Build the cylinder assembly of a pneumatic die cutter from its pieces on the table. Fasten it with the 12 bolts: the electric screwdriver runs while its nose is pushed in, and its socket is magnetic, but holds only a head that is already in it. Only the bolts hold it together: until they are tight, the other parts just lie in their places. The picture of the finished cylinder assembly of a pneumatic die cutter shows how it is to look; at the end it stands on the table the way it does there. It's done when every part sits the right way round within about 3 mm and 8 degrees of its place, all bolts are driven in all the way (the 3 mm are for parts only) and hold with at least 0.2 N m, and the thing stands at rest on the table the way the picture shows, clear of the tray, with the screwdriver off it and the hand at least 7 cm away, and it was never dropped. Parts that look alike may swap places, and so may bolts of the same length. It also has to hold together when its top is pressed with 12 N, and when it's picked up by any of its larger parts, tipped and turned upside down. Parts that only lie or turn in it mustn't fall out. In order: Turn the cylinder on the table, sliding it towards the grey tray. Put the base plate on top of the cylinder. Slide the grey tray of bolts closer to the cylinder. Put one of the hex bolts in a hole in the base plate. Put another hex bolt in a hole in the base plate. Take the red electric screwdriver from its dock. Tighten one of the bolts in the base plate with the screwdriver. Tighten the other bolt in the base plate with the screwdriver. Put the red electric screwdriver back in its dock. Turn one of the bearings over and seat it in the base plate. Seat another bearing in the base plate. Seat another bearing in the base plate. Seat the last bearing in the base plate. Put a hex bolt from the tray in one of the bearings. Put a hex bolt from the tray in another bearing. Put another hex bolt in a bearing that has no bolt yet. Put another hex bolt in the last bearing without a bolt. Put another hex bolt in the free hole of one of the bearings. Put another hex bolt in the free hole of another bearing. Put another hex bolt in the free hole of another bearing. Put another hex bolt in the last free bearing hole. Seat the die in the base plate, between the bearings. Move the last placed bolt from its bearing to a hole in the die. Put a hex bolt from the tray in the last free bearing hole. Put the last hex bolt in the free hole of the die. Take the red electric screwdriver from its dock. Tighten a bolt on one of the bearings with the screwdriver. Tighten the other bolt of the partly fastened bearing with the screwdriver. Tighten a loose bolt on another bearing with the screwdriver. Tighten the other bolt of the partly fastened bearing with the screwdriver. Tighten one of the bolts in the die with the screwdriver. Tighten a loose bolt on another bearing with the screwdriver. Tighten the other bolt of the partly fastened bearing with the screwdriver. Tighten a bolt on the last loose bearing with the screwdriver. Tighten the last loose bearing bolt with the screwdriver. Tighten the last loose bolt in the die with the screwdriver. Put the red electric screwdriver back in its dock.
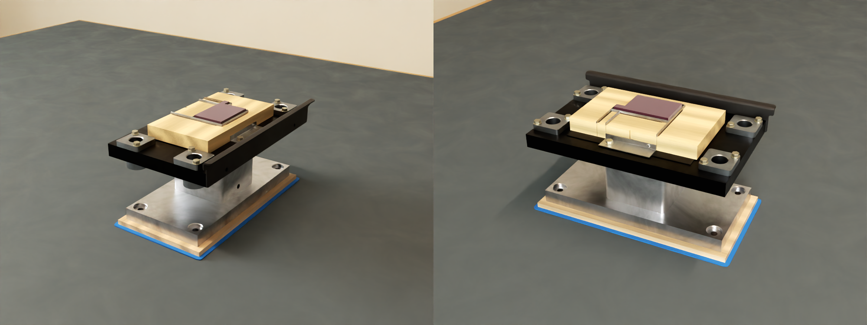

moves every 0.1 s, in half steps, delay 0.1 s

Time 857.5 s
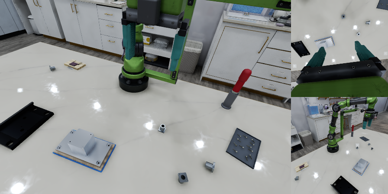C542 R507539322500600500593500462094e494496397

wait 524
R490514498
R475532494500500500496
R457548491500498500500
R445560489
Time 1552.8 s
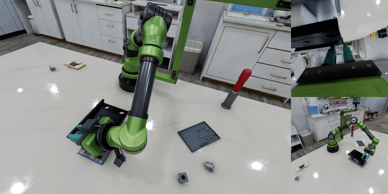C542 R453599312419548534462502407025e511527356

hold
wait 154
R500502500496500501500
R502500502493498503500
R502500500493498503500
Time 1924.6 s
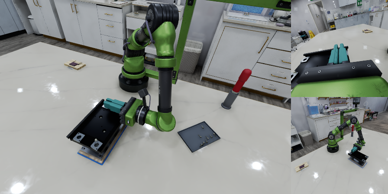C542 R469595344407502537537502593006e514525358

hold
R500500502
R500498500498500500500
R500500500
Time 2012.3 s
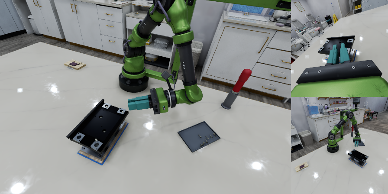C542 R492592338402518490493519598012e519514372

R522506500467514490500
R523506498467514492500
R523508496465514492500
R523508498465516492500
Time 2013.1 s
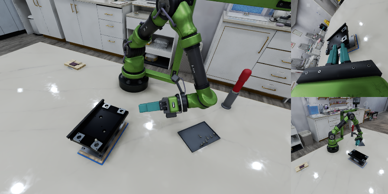C542 R502595338404528500519564575012e521517370

R523506498469518493500
R522506500467518492500
R524508500467518492500
R525508498468518495500
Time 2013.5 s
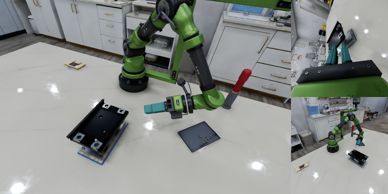C542 R507596338406534505531579553016e521519368

R525506498468520495500
R523506498468520495500
R523506498468520495500
R523508498470520495500
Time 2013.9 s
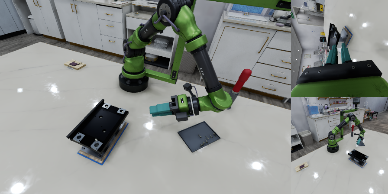C542 R513598337409539510540587528016e522520367

R523508498470522495500
R523508498470522497500
R523508498470522497500
R525508498470524497500
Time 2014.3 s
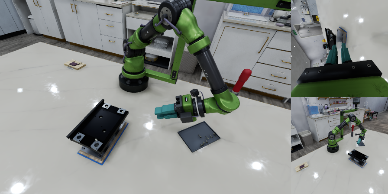C542 R518599337412545515545589500016e523522366

R525508498470524497500
R525506498472524497500
R525506498472524497500
R525506498472524497500
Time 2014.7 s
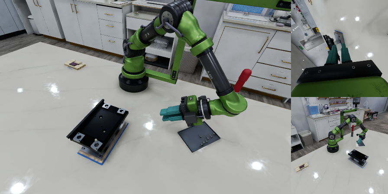C542 R523601336416550520545586475016e524524364

R527508498472524497500
R526508500474526498500e498510489
R525508498474528498500
R525508498474528500500
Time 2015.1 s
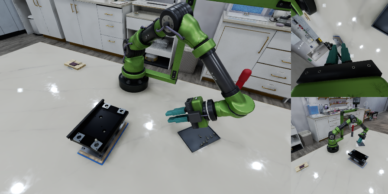C542 R529602336422557525538576447016e525526363

R526508500476528500500
R527508498476528500500
R525510498476528500500
R525510498476528500500
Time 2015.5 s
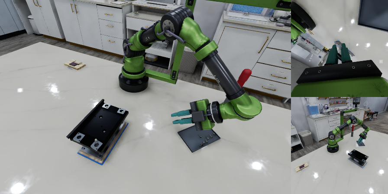C542 R535604336427562530524564427016e526528362

R527508498478530500500
R527508497478532500500
R527508497479532503500
R527508497479530503500
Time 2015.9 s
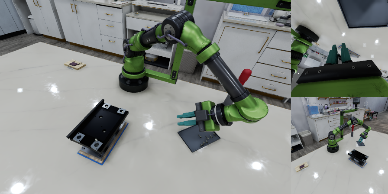C542 R541606335435567535505550413016e527531361

R529506497479530503500
R529506497481532503500
R529508497481534503500
R527508498481532503500
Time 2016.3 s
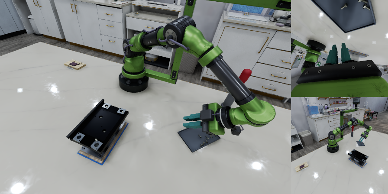C542 R547608334442571540482536409016e528534360

R527506498483532503500
R527506497483534503500
R527506497485534504500e498514489
R527506497485534504500
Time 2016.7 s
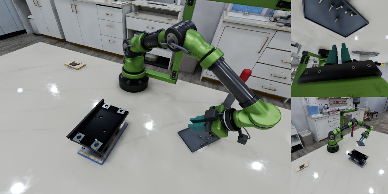C542 R553609334450575544458523412016e529536359

R529508497487536504500
R529508497487536504500
R527508497489534506500
R527506498489534506500
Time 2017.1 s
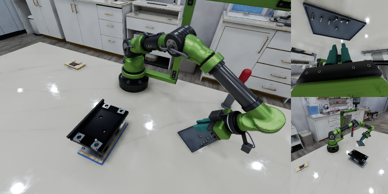C542 R559611333460578548436513425016e530539357

R529504499489536506500
R529504497489536504500
R531506497491536505500
R527510497491534505500
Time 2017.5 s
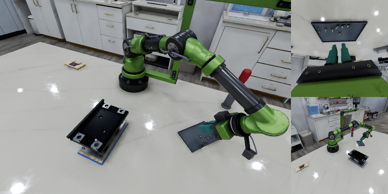C542 R565612333470580551417505444016e531542357

R523516496493528505500
R517520497495518503500
R508524499498508502500
R502518498
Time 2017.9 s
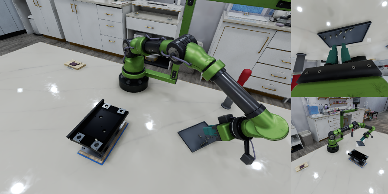C542 R570615332476582552409500459016e532545356

R502512500
R500506500
hold
R500500498
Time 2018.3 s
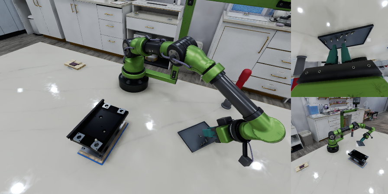C542 R570618332477582552408500460016e533547356

hold
hold
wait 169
R500506502500502500493
R501516506500504500500
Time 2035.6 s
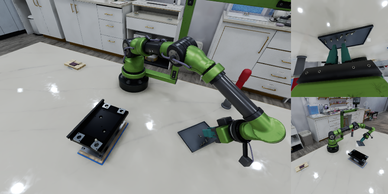C542 R570618332477582552408500460016e533547356

R501520506500504500500
R501518504
R502514502
R502508500
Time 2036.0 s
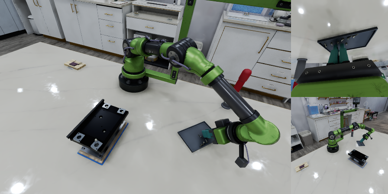C542 R570622333478582553408500462008e532547355

R500504500
R500502500
hold
R500504500500500500492
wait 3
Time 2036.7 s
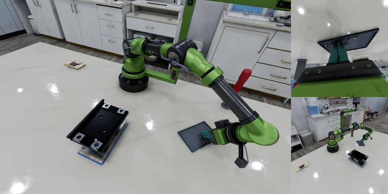C542 R570623333478582553408500462007e533548355

hold
hold
hold
hold
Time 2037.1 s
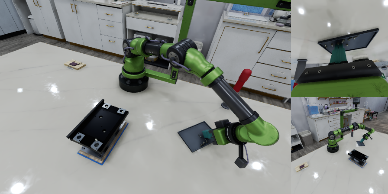C542 R570623333478582553408500462001e533548355

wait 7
R500500500
R498490502
R489482502
R469484503
R451490504e461458493
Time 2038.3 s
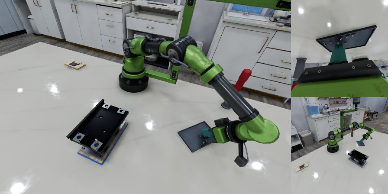C542 R569621333478582553408500462001e532546356

R438496504500498500500
R438502504
R447506503
R461508501
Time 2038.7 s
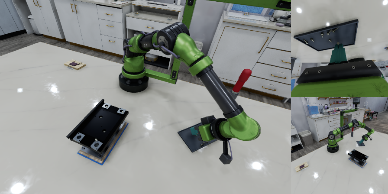C542 R557620334478582553408500461001e523537355

R480512501
R494514501
hold
R500504500
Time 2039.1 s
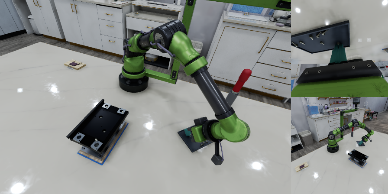C542 R552622334477582553408500461001e521535354

R502504500
R502504500500498500514
R502504500500498500509
hold
hold
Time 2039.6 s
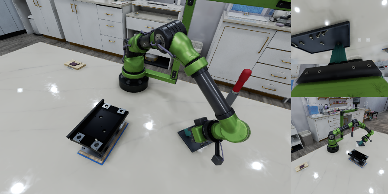C542 R552623334477582553408499461001e521536354

R502504502500500498500
hold
hold
hold
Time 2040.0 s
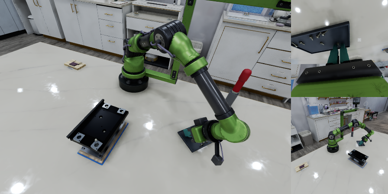C542 R552623334477582553408500461010e521536354

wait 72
R502502502
R502488502
R502468502
R500438498
R496414499
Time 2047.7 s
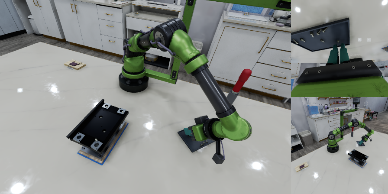C542 R552619334477582553408500461010e520534355

R496410497500494498500
R499422496503486492500
R501450496506478489500
R500482498507472485500e489498496
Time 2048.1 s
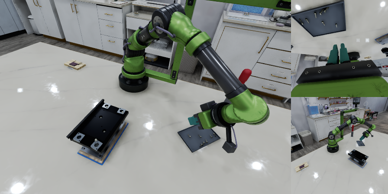C542 R552603334477582552409501458010e519526360

R500500500507468483500
R500504500507468481500
R502506500507468481500
R500506498507468481500
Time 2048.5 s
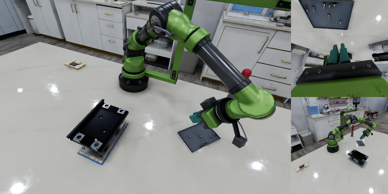C542 R552599334476583551421514440010e517526359

R500506498505468483500
R502504500505468483500
R502504500507468481500
R500504500507468481500
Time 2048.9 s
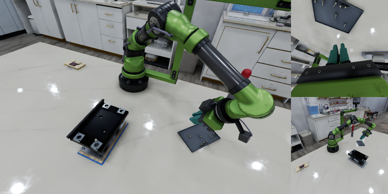C542 R552600333475584549444529422010e516526359

R500506500507468483500
R500504500505468483507
R500504498505468483500
R500504498507468483500
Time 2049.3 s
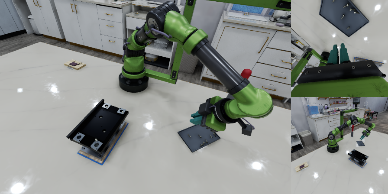C542 R552601333475585547469539413010e515526358

R500506498507468483500
R500506498507466483500
R500506498507466483500
R500504498507468483500e487504494
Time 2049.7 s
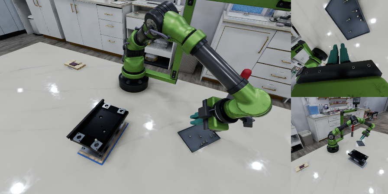C542 R552602333475586545497546411010e514526357

R500504498505468483500
R500504500505468483500
R500504500507466485500
R500504498507466485500
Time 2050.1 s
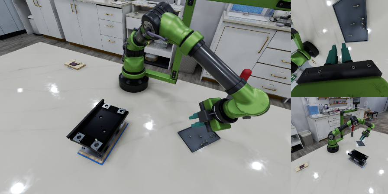C542 R552604333475587543525548416017e511526356

R500504498507468483500
R498504498505468483500
R500504498505466485500
R500504498507466485500
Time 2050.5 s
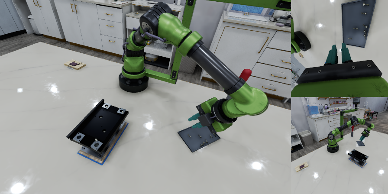C542 R552604332476588541551547428017e510527356

R500506500507466485500
R500506498505466485500
R502504498505466485500
R502504498507466485500
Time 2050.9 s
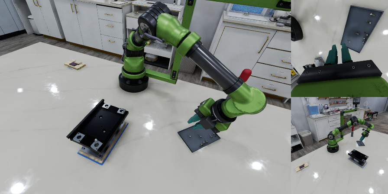C542 R552606332476589538573543447017e509527356

R500506498506466487500e491508492
R498508498506466487500
R500506498505466485500
R500504498505466485500
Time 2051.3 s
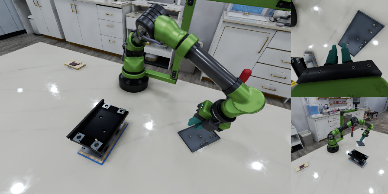C542 R552607332476590536588536470017e508528354

R500504498506466487500
R500504498506466487500
R500504498504466487500
R498506498504466487500
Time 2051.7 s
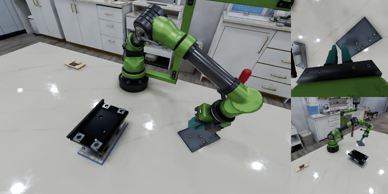C542 R552608331477591534596526496017e506528354

R498506498504466487500
R500504498504466487500
R502504498504464487500
R502504498504464489500
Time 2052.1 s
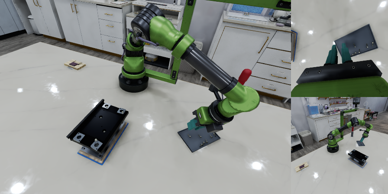C542 R552609331478593531596516522017e505528354

R502504500506466489500e491506494
R500504500506466489500
R498506500504464489500
R500504500504464489500
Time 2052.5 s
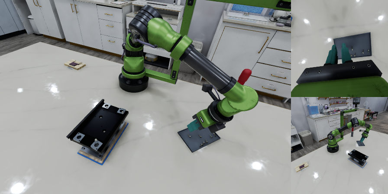C542 R552610330478593529588506547017e503529353

R500504498504466489500
R500506498504466489500
R500504498504464489500
R503504496504464489500
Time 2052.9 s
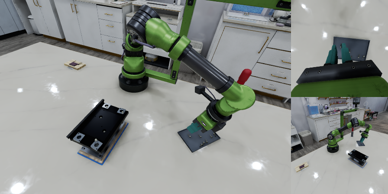C542 R552611330479594526575498567017e502529352

R501504496504464489500
R500504498504464489500e489506494
R500504498502464490500
R500506498502464490500
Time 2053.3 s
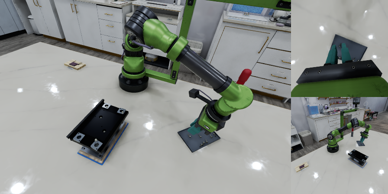C542 R553612330481595523550489586017e500529352

R500504500504464490500
R500506500504464490500
R500506498504464490500
R500506498504464490500
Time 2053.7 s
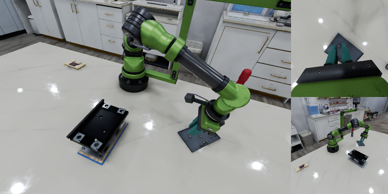C542 R553613329482596520524484596017e498530351

R500504498502464490500
R500504498502464490500e489506496
R500504498501464492500
R500504498501464492500
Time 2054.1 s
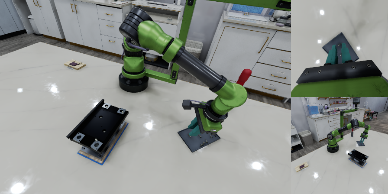C542 R553614329484597517495482598017e497530351

R500504498501464492500
R500506498501464492500
R500506498501464492500
R500504498501464492500
